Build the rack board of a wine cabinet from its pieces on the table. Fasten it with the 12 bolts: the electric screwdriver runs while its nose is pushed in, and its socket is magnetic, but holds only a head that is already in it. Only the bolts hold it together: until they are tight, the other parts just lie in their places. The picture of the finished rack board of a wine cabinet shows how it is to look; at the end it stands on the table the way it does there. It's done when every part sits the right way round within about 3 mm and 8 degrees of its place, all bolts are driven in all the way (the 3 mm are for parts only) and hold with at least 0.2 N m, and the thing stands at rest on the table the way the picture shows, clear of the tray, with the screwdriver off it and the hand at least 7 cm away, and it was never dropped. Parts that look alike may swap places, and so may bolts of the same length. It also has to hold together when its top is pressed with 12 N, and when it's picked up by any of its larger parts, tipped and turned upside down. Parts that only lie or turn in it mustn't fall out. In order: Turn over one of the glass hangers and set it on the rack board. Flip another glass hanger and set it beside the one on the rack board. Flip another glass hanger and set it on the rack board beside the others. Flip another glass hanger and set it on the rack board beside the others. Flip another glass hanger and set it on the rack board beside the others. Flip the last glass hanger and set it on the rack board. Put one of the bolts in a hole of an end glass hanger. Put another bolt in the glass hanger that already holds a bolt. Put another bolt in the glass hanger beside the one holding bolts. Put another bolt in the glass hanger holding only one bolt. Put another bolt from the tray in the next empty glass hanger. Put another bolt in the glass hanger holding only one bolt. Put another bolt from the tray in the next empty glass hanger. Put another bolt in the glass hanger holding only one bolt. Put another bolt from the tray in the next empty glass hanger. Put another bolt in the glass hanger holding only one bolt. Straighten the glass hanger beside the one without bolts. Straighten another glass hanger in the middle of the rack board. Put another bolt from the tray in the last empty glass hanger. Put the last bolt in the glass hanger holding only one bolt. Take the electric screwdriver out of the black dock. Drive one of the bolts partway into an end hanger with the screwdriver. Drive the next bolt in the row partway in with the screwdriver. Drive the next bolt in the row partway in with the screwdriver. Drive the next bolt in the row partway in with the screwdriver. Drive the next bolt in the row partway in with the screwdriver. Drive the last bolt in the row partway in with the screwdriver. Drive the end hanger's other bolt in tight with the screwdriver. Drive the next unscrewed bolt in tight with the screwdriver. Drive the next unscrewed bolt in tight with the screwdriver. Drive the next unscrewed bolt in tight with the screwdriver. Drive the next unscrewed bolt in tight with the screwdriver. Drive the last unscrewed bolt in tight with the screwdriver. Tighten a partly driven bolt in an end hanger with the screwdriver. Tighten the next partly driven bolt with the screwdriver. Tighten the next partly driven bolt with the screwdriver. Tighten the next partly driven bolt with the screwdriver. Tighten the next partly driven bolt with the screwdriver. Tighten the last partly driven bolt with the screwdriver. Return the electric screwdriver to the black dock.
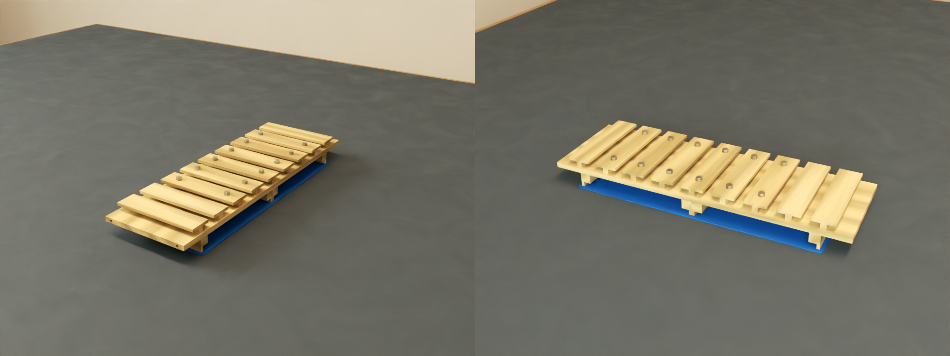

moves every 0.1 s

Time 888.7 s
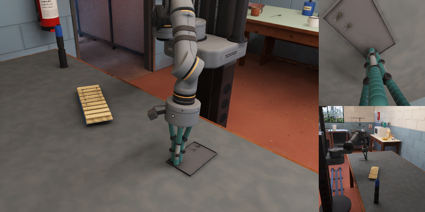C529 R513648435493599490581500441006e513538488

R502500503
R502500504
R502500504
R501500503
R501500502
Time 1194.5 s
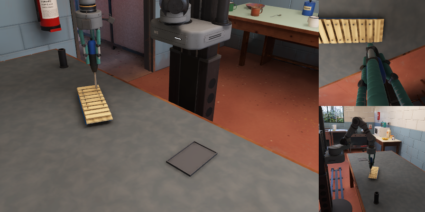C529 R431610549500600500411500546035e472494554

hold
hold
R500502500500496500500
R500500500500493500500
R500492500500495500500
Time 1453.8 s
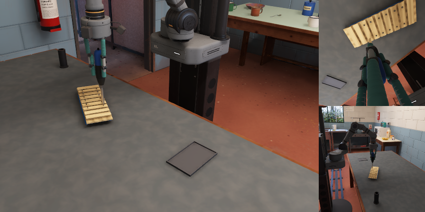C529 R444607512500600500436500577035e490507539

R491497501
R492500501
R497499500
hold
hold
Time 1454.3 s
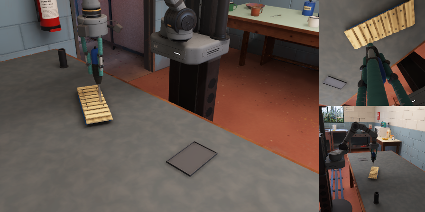C529 R442606512500600500436500577035e488508539

hold
hold
hold
hold
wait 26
R501499500500497500500
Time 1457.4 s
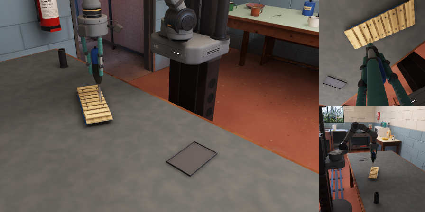C529 R442606512500600500436500577035e488508539

R501499500500493500500
R502500500500488500500
R502500500500483500500
R502500500500481500500
R502499500500480500500
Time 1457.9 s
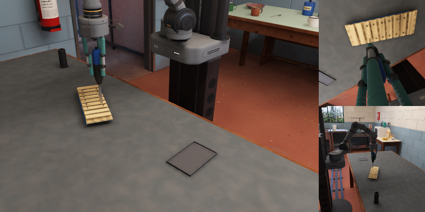C529 R443607512500600500420500559035e489507539

R503499500500480500500
R503500500500480500500
R503500501500480500500
R503500501500480500500
R502500501500482500500
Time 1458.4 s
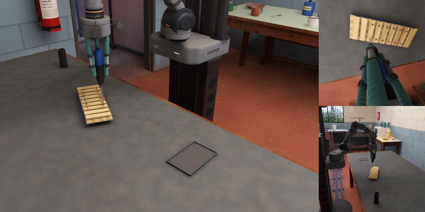C529 R444607512500600500403500525035e489506540

R502500501500486500500
R502500500500492500500
R501499500
hold
R500498500500500500500
hold
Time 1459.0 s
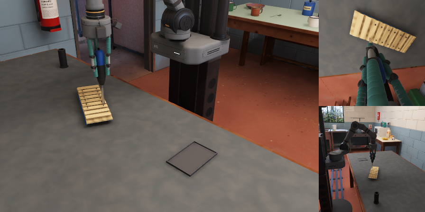C529 R445607512500600500401500511035e489506540

R500499500
hold
hold
hold
hold
hold
hold
hold
hold
hold
hold
hold
hold
hold
hold
hold
hold
hold
hold
hold
hold
hold
hold
hold
hold
R500499501
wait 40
R500498499
hold
hold
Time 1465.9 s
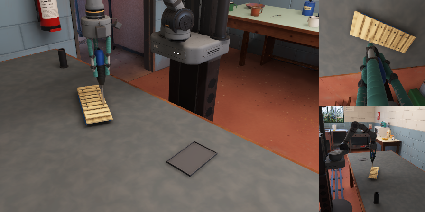C529 R445607512500600500401500512035e489506540

hold
R500499500
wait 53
R500499501
hold
R500499501
hold
hold
hold
hold
hold
hold
hold
hold
hold
hold
hold
hold
hold
hold
hold
hold
hold
hold
hold
hold
hold
hold
hold
hold
hold
hold
hold
hold
hold
hold
hold
hold
hold
hold
hold
hold
hold
hold
R500501501
R500503501e502506500
R501503500
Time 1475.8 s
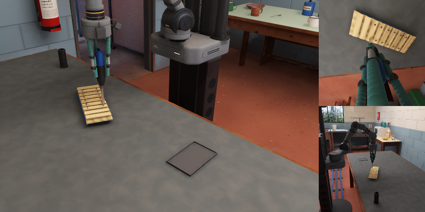C529 R444608512500600499401500512035e489507540

R501501500
hold
hold
hold
hold
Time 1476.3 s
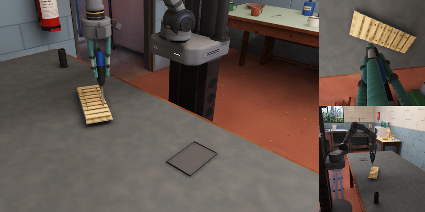C529 R445608512500600499401500512035e490507540

hold
hold
hold
hold
hold
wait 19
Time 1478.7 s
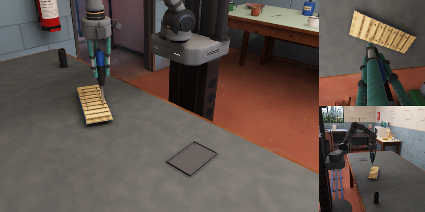C529 R445608512500600499401500512035e490507540

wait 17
R500500500
R500495500
R499492500
R496493496
R494498493
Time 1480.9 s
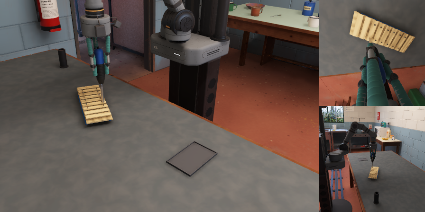C529 R444606512500600500401500512035e489507540

R495500494
hold
hold
hold
hold
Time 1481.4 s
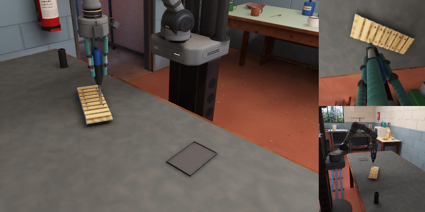C529 R443606510500600500401500512035e488508539

hold
hold
hold
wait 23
R502500502
R504500504
